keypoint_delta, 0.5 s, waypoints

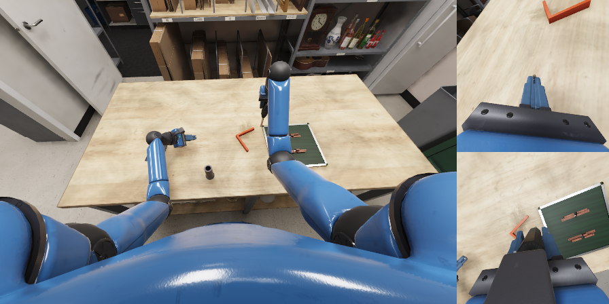R 186 522 584, 4 94 34, 99 -1 -12, 37. L -203 712 526, 62 61 48, 22 46 -86, 2. Base. Camera 773, 0 86 52, 100 0 0

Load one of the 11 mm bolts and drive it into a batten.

R390480500510500499490501501 L597531527552401513545414505 B500500500
